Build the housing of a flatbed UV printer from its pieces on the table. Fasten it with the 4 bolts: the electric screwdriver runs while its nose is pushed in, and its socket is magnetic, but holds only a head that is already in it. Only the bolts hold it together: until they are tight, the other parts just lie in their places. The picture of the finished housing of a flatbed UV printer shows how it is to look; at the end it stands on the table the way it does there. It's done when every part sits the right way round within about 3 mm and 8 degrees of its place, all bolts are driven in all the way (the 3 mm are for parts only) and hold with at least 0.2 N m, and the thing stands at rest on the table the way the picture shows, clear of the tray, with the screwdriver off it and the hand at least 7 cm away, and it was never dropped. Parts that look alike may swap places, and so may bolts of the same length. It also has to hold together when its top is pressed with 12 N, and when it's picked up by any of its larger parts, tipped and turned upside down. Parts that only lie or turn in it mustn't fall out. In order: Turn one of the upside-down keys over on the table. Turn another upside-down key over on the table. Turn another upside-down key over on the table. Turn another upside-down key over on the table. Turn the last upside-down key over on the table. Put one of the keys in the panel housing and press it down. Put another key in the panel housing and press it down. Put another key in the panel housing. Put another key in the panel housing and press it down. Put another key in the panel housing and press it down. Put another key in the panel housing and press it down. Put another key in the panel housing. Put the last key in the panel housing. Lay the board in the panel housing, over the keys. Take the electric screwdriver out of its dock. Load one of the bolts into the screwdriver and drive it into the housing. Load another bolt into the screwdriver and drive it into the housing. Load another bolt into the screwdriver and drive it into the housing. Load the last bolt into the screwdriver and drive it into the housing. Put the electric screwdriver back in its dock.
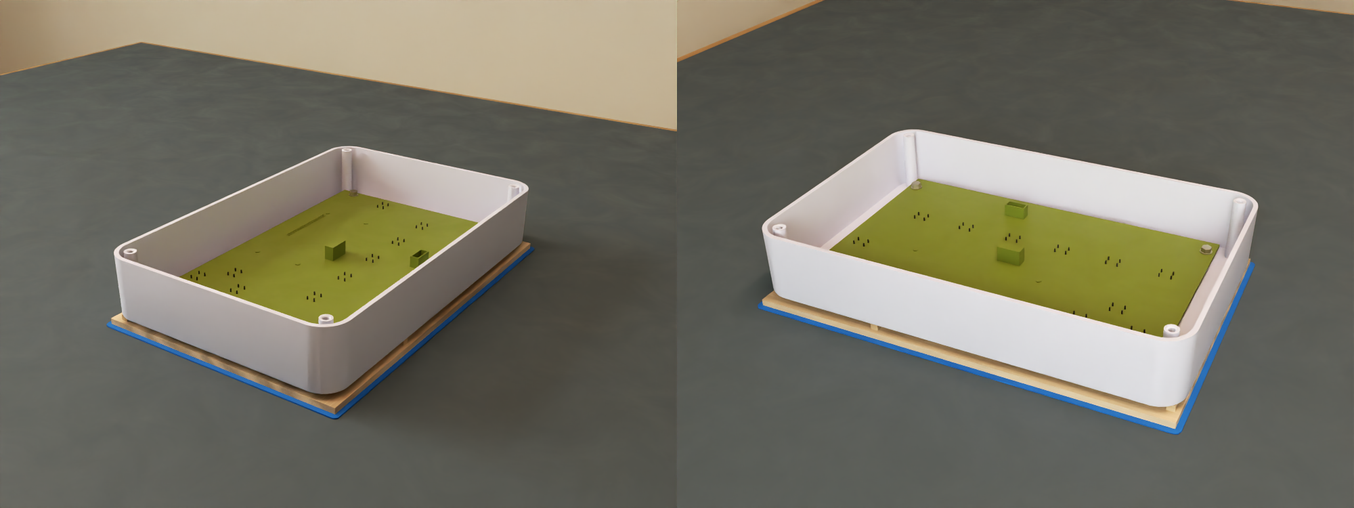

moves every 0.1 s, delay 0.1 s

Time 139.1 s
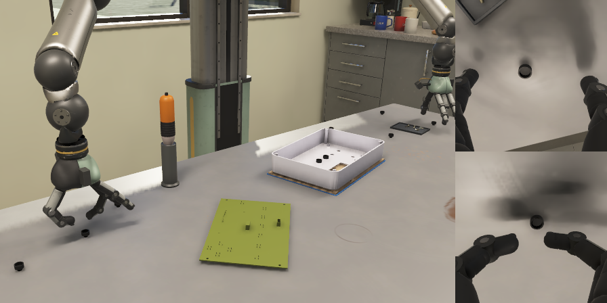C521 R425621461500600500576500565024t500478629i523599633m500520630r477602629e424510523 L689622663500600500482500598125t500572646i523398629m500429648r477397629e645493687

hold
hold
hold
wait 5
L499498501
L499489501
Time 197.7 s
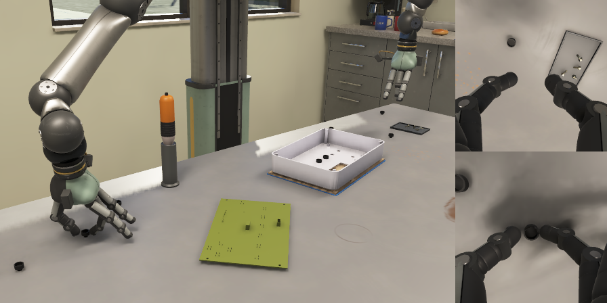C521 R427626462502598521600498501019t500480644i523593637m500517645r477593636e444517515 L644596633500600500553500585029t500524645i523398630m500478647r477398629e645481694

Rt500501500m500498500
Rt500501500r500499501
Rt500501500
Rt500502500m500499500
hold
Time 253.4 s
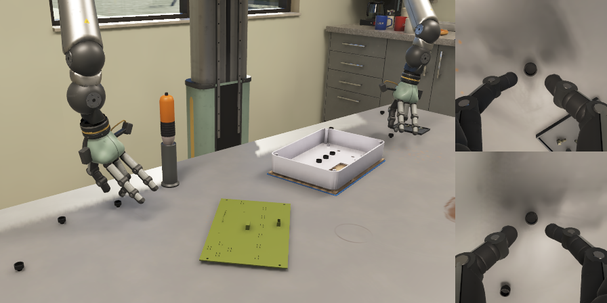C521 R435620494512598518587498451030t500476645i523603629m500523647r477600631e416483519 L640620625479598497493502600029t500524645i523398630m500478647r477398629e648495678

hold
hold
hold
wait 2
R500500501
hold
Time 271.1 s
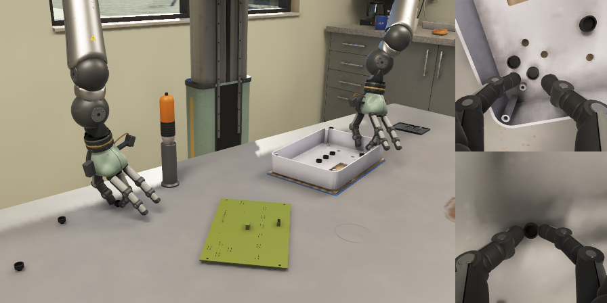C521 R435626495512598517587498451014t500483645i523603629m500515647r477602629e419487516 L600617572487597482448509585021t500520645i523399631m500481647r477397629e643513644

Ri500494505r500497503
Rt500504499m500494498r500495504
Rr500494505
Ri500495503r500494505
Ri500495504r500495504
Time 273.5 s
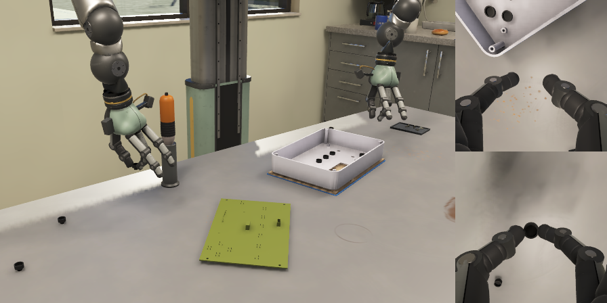C521 R450603498512598516586497450013t500484645i523591638m500514646r477591638e409475525 L614600591491599487480511597025t500522645i523399631m500479647r477397629e650499659

R550499513501501499500 L530495543502522495500t500501500
R549498514500502499500 L530495543502521495500
R549499516e521508482 L530494543503522496500t500501500m500499500
R550499518500502499500 L530494543503522496500
R550500520 L530495541503522496500t500501500
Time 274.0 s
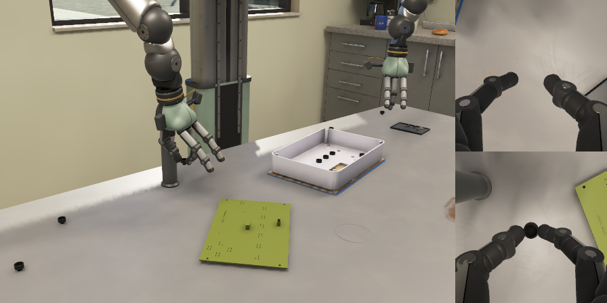C521 R477603506514598516585497447013t500484645i523591638m500514646r477591638e417480517 L631597614496600494522507597027t500523645i523399631m500478647r477397629e649489679

R547500523499501500500e526511481 L527496539503521497500
R545499524499502499500 L523495533503518497500e493489522
R544498526 L517496525502513498500
R541500530500502499500 L510498515501508499500
R540501531 L504500508501503499500
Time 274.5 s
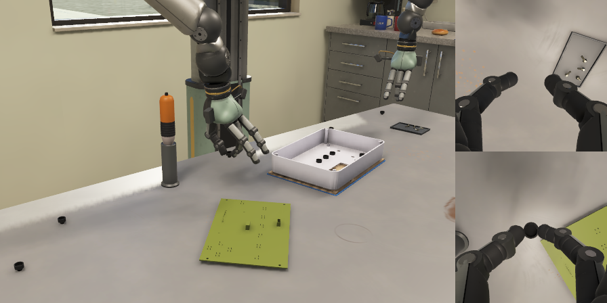C521 R505603520516598515583495444013t500484645i523591638m500514646r477591638e435487506 L644595632500600499553501585029t500524645i523399631m500478647r477397629e645481694

R540499532500501499500
R539499532500502499500
R539499533e543516489
R540499533499501499500
R539499533499501499500
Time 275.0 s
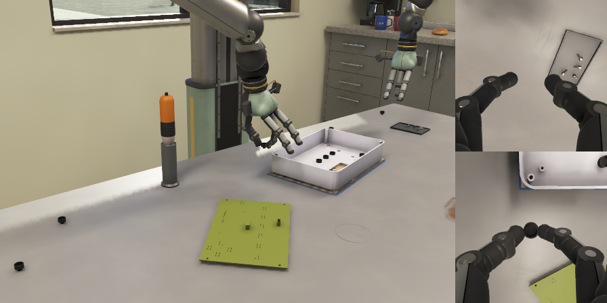C521 R526603536517598514581494442013t500484645i523591638m500514646r477591638e452494501 L644596633500600500553500585029t500524645i523399631m500478647r477397629e645481694

R539499534500502500500
R539499533500502500500e554515502
R539499533499502499500
R539499533
R539499533500501499500e552512512
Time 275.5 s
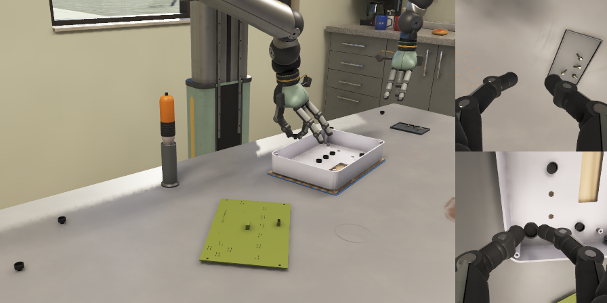C521 R548603554518598512579493439013t500484645i523591638m500514646r477591638e479503500 L645596633500600500553500585029t500524645i523399631m500478647r477397629e645481694

R539499533500502499500
R539499533
R538499533499501499500
R538498533499502499500e547507526
R536500531
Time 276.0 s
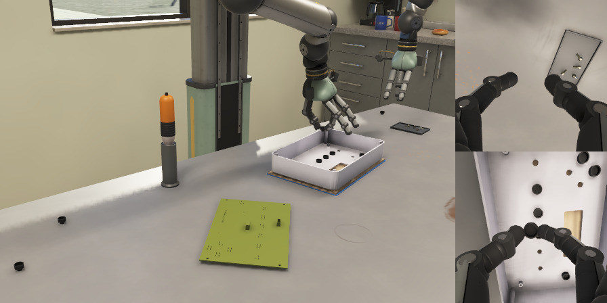C521 R572603574519598511577492437013t500484645i523591638m500514646r477591638e512510513 L645595633500600500553500585029t500524645i523399631m500478647r477397629e645481694

R531504526500501499500
R523510521500501499500
R514516513e516508517
R506520506
R501522502
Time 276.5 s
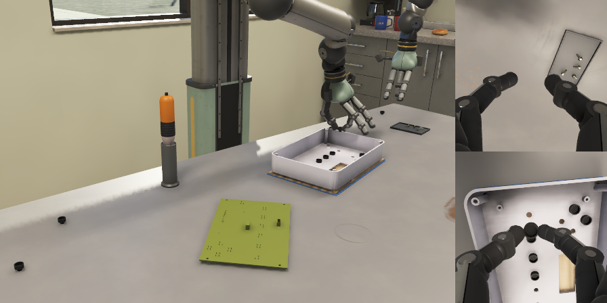C521 R584610583520597511576492436013t500484645i523591638m500514646r477591638e523515523 L645596633500600500553500585029t500524645i523399631m500478647r477397629e645481694

R498523501
R498520500
R499514500
R499506500
hold
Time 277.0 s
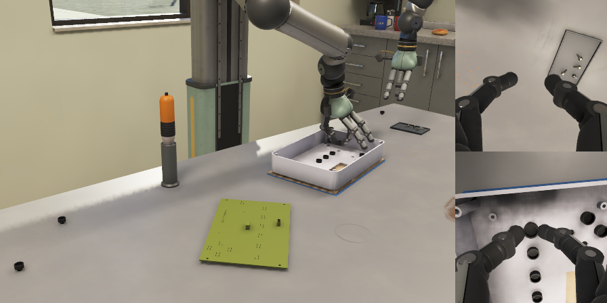C521 R584619583520597511576491436013t500484645i523591638m500514646r477591638e522519526 L645595633500600500553500585029t500524645i523399631m500478647r477397629e645481694

hold
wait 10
R499500500
R498503499
R498507499
R498508499
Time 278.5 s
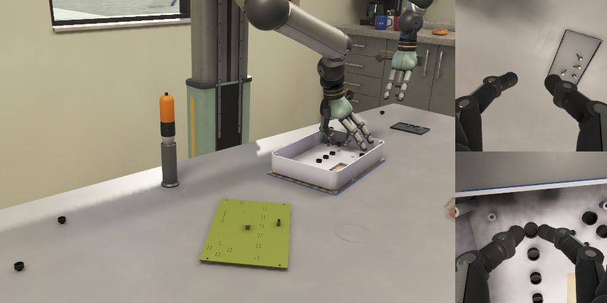C521 R584621583520597511576491436013t500484645i523591638m500514646r477591638e521520526 L645596633500600500553500585029t500524645i523399631m500478647r477397629e645481694

R499506500m500496499e503500503
R499503500t500501500m500498500
Rt500499500m500501500
hold
hold
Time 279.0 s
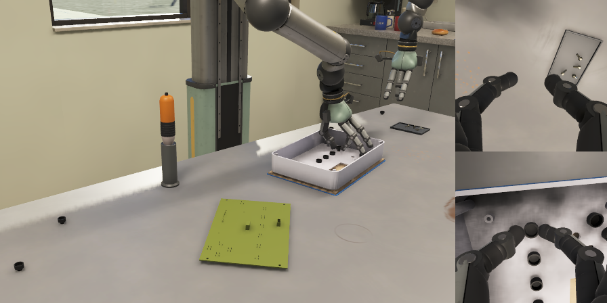C521 R584623583520597511576491436015t500483645i523591638m500516647r477591638e521520526 L645596633500600500553500585029t500524645i523399631m500478647r477397629e645481694

Rt500498500m500501500
Rt500497500m500502500
Rt500496500
hold
Rt500497500
hold
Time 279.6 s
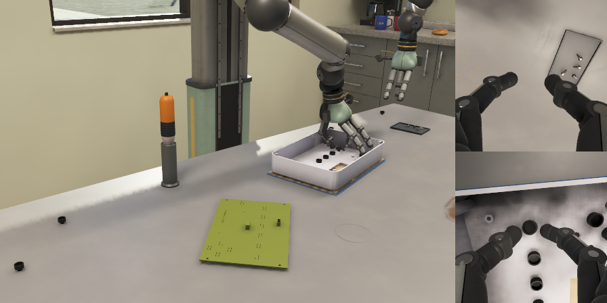C521 R584623583520597511576491436021t500479645i523591638m500518647r477591638e521520526 L645596633500600500553500585029t500524645i523399631m500478647r477397629e645481694

R499498500
R499496500
R499492500t500501500i500504498r500504498
R499490500i500507495m500501500r500508495
R499489500i500508494r500508494
R499490500i500507494r500506495
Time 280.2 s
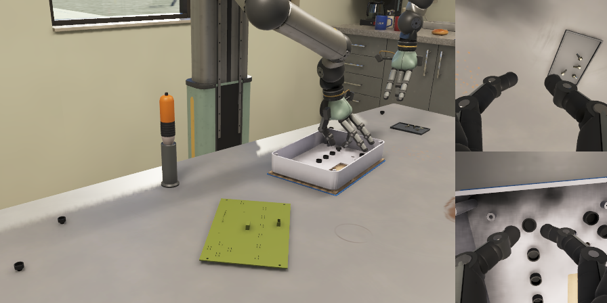C521 R584620583520597511576491436021t500479645i523594636m500518647r477595635e521519525 L645596633500600500553500585029t500524645i523399631m500478647r477397629e645481694

R499493500i500505496r500504496
Ri500504497r500504496
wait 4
Rr500504496
hold
hold
hold
Rr500504496
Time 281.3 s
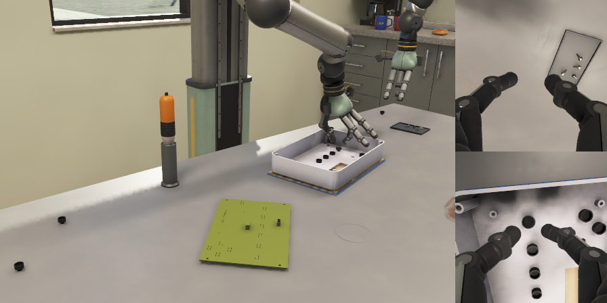C521 R584617583520597511576491436021t500480645i523603629m500519647r477597634e521519525 L645596633500600500553500585029t500524645i523399631m500478647r477397629e645481694

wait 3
Rr500504497
R499500501500500502500
R498501502499500505500
R497501504498500509500r500504496
R496502505498500514500
R496502505498500515500r500504497
